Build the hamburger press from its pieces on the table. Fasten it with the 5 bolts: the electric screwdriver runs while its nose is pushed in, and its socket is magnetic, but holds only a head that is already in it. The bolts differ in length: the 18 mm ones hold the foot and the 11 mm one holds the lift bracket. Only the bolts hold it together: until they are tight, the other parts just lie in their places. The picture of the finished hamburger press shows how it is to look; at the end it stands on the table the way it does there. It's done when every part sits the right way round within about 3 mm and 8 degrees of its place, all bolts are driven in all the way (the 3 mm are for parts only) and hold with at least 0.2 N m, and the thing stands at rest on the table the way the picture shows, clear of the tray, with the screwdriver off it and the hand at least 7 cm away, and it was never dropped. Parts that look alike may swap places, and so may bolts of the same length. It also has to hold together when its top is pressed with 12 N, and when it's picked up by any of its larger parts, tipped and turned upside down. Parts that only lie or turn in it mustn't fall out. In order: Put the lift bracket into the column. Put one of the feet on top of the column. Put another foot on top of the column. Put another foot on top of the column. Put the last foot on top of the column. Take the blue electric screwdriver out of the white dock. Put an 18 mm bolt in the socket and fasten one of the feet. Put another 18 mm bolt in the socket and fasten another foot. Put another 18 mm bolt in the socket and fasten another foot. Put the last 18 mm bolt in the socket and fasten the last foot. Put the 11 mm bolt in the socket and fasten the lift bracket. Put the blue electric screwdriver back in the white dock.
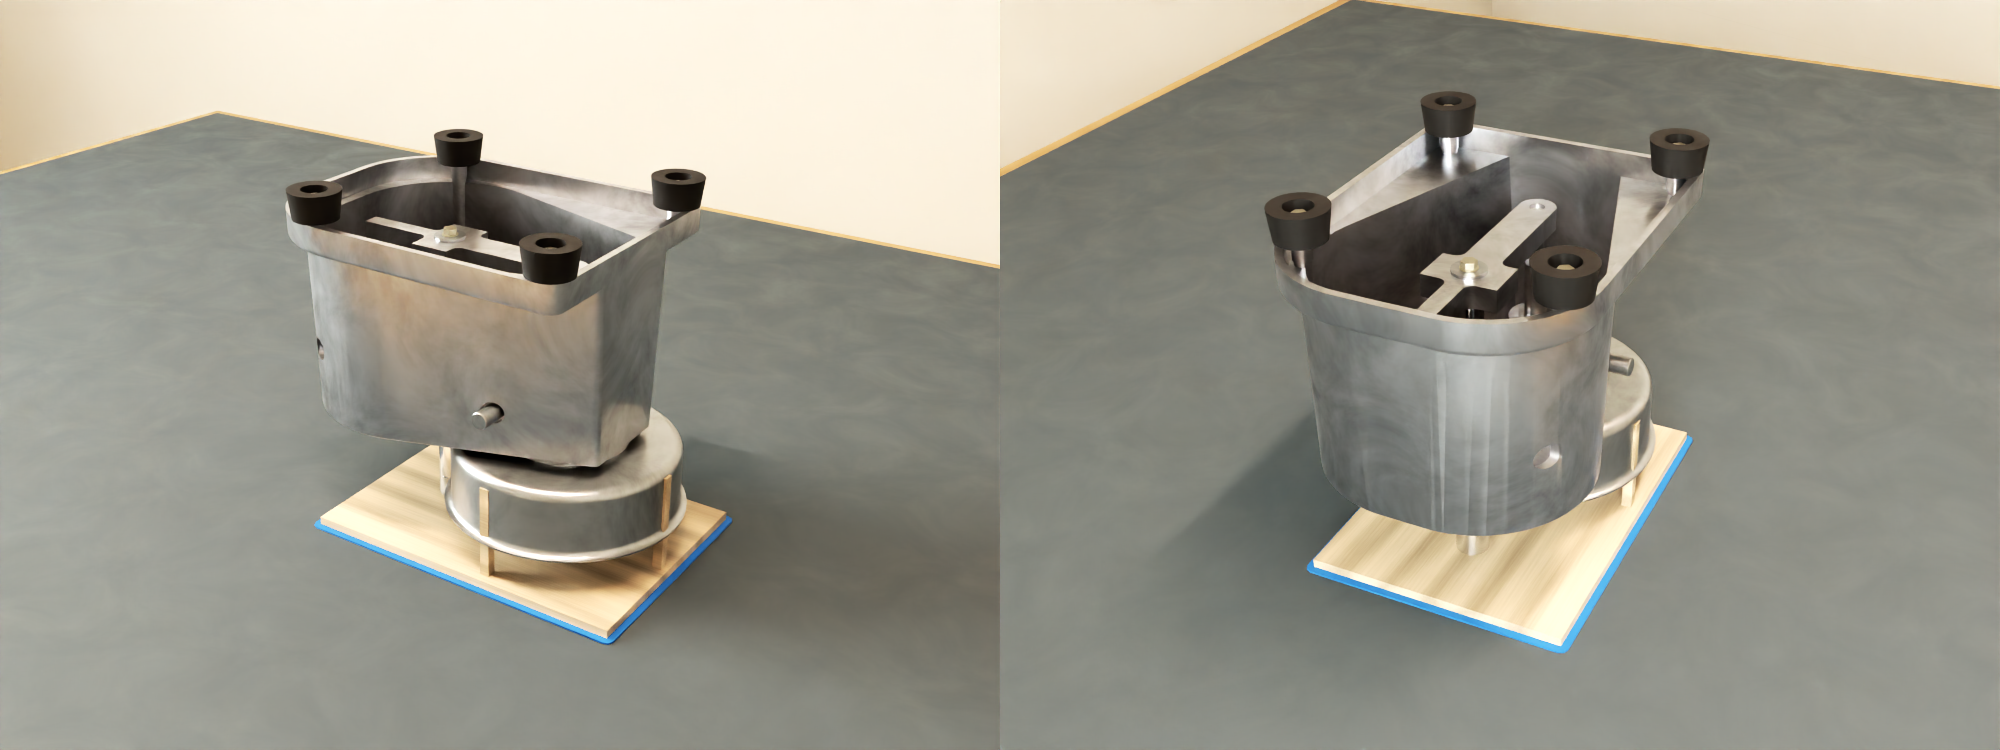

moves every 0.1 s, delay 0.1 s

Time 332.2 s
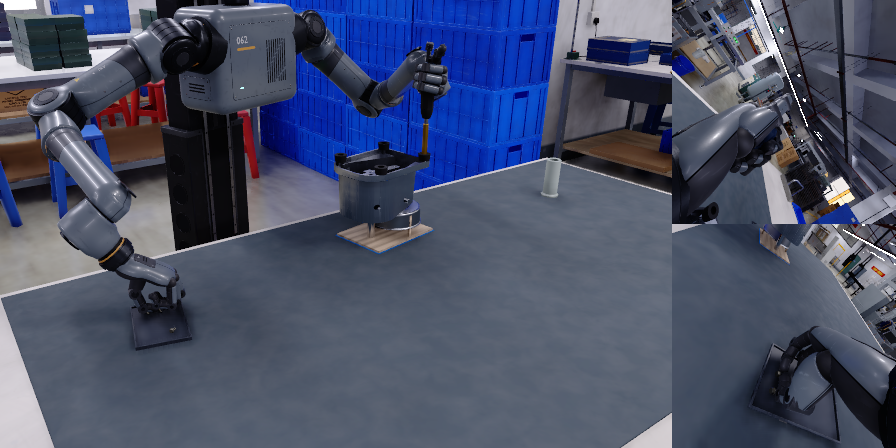C523 R412654507499600498597501526000t517538607i525555609m506544575r487540567e352575570 L538554589422476442439506579000t568405579i524467567m506470561r488471555e523597716

Rt500503500i500496500
Rt500499500i500499500
Rt500501498i500498498m500500499r500500499
Rt501503498i500497497m500500497r500500497
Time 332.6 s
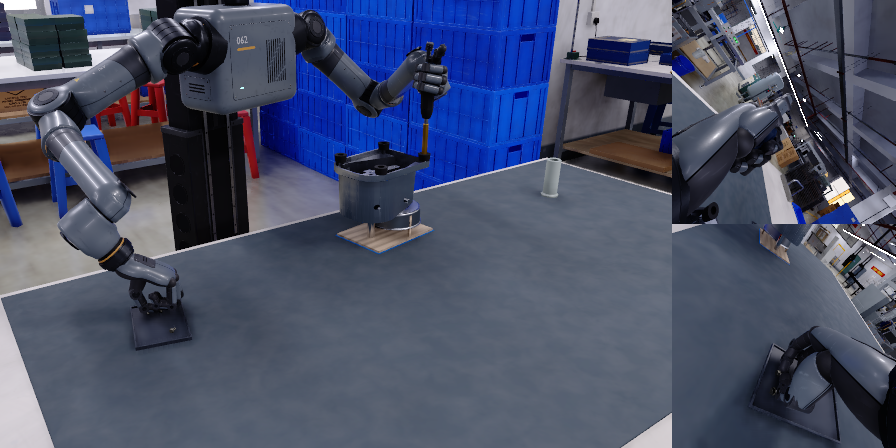C523 R412654507499600498597501526000t517538607i524552609m506544575r487540566e352575570 L538554589422476442439506579000t568405579i524467567m506470561r488471555e523597716

hold
Rm500500497r500500497
Rm500500497r500500497
Rm500500497
